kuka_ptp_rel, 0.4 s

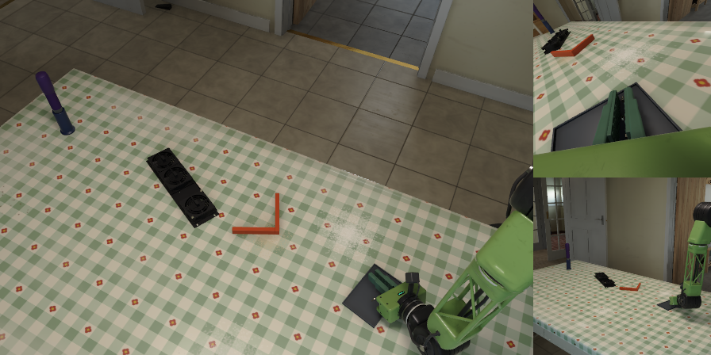R joints -13 58 117 -80 70 -3, 752 -66 12, 7 -93 -36, -100 -7 -2, 10. Torso joints 605. Base. Camera 1222 317 1084, -25 -57 -78, -92 40 0

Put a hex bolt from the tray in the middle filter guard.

PTP_REL {A1 0.01, A2 0.07, A3 0.00, A4 -0.08, A5 0.04, A6 0.06}
GRIP(0.0)
